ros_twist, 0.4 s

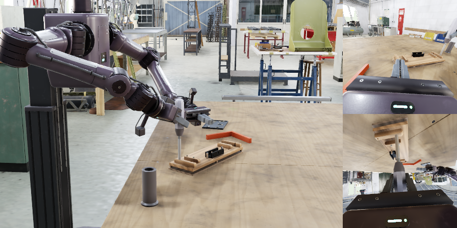R 450 -281 921, 55 65 -52, -77 64 -1, 29. L 538 36 850, 58 -81 -10, -81 -59 0, 2. Base. Camera 560 -1653 1265, -10 97 -22, 99 10 0

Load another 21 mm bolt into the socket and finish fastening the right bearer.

right_twist: {linear: {x: 0.031, y: 0.043, z: 0.003}, angular: {x: -0.33, y: 0.21, z: -0.01}}
right_gripper: {position: 0.000}
left_twist: {linear: {x: 0.000, y: 0.000, z: 0.000}, angular: {x: 0.00, y: 0.00, z: 0.00}}
left_gripper: {position: 0.000}
cmd_vel: {linear: {x: 0.000, y: 0.000}, angular: {z: 0.000}}
